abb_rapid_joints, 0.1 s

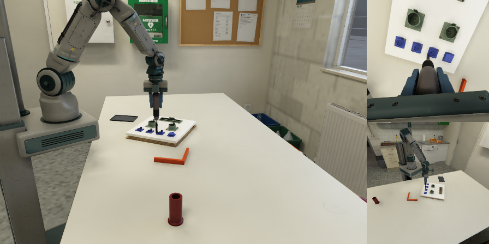R joints 49 29 40 121 -27 39 -45, 467 -117 185, 2 2 -100, 79 -61 0, 34. Torso joints 546. Base. Camera -253 -1186 569, 60 72 -34, 77 -64 2
MoveAbsJ [49.5,28.9,39.6,120.7,-27.3,38.9,-44.5], vmax, fine, tool0;
g_MoveTo 34.0;
Set_torso [546.1];
Set_base [0.0,0.0,0.0];

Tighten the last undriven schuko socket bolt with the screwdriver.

MoveAbsJ [48.9,29.4,39.1,120.6,-27.9,38.6,-44.0], vmax, fine, tool0;
g_MoveTo 0.2;
